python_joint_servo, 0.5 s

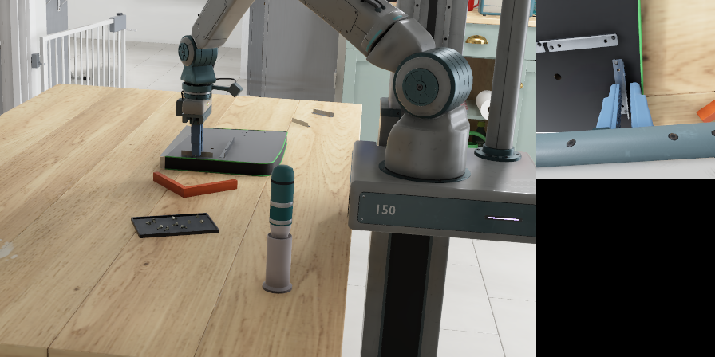R joints 115 53 -15 84 17 45 -47, -282 -480 47, 0 1 -100, 100 0 0, 10. Torso joints 505. Base. Camera 1640 -132 581, -95 -9 -29, -11 99 4
arm.servo_j([2.013, 0.929, -0.269, 1.473, 0.298, 0.781, -0.818])
arm.gripper.move(0.010)
torso.move(0.505)
base.move(0.000, 0.000, 0.000)

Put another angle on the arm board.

arm.servo_j([2.008, 0.890, -0.278, 1.476, 0.290, 0.816, -0.813])
